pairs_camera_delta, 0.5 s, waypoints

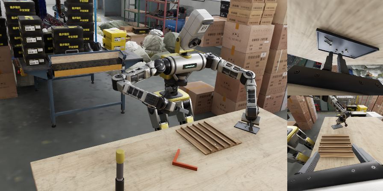R 199 80 1503, 75 28 59, 57 16 -80, 100. L 723 196 1831, 30 46 83, -86 -24 44, 15. Base. Camera 897, 5 -92 -39

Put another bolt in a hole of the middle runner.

L: position x=+0 y=+10 z=+4 rotation rx=+0.0 ry=-0.5 rz=-0.2 grip=+3
